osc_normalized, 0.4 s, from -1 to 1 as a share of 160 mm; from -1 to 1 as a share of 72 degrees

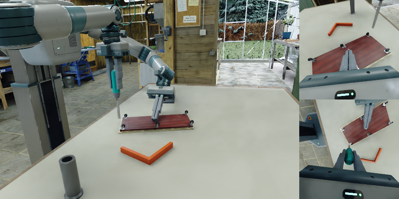R 479 -175 962, 0 0 -100, 96 -28 0, 28. L 600 -72 792, 0 -80 -60, -100 0 0, 2. Base. Camera 882 -897 1156, -33 89 -30, 94 33 -5

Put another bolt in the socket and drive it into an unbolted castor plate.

[0.187, 0.151, 0.084, 0.000, 0.000, 0.000, 1.00, 0.000, 0.022, 0.175, -0.022, 0.000, 0.001, 1.00, 0.000, 0.000, 0.000]
